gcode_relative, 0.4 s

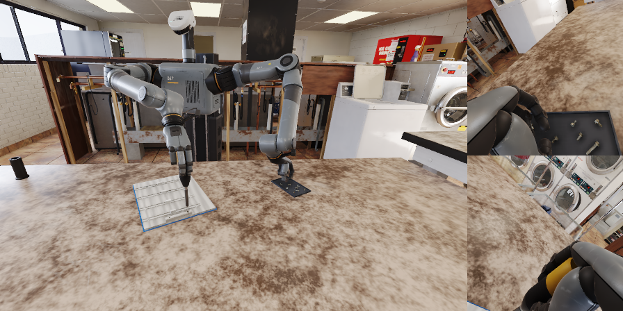R 595 226 943, 2 4 -100, 82 57 4, 27, tips 17 27 123, 26 70 124, 6 70 124, -14 42 56. L 276 552 781, 12 23 -97, 96 -26 6, 1, tips 17 -34 107, 25 -59 109, 6 -44 75, -13 -40 67. Base. Camera 1150 526 1245, -90 -23 -38, -26 97 2

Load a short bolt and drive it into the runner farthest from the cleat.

T1 G91 G1 X0.0 Y0.0 Z0.0 A0.0 B0.0 C0.0 S11.3
T1 M100 (index) 0.0 -0.4 0.9
T2 G91 G1 X0.0 Y0.0 Z0.0 A0.0 B0.0 C0.0 S1.6
